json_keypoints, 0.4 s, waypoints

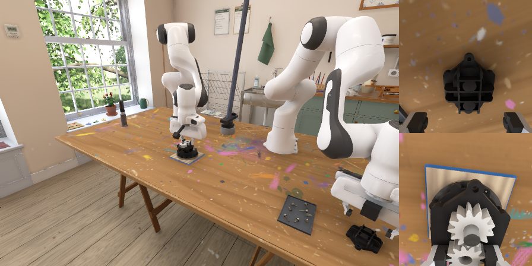R 421 -25 843, 0 0 -100, 8 -100 0, 36. L 538 696 825, 0 0 -100, 34 94 0, 80. Camera 1137 532 1252, -77 -52 -37, -56 83 0
{"right": {"points": [421.0, -24.9, 963.0, 419.3, 3.1, 843.0, 423.6, -52.5, 843.0]}, "left": {"points": [537.6, 695.6, 944.8, 554.8, 742.9, 825.0, 520.5, 649.2, 824.6]}}

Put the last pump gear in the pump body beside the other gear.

{"right": {"points": [423.1, -24.8, 962.0, 421.0, 10.2, 842.1, 426.4, -59.4, 842.0]}, "left": {"points": [537.5, 695.7, 944.8, 554.7, 743.0, 825.0, 520.4, 649.4, 824.7]}}
